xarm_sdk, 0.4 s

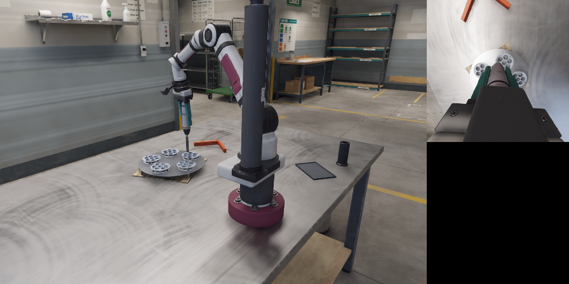R 442 -152 179, -2 -13 -99, -98 19 0, 32. Camera -425 704 510, 61 -72 -33, -77 -64 -1
arm.set_servo_cartesian([442.2, -152.5, 179.0, -179.9, -7.5, -101.1])
arm.set_gripper_position(344)

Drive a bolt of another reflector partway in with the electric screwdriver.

arm.set_servo_cartesian([446.6, -135.5, 177.9, -180.4, -13.6, -101.0])
arm.set_gripper_position(0)
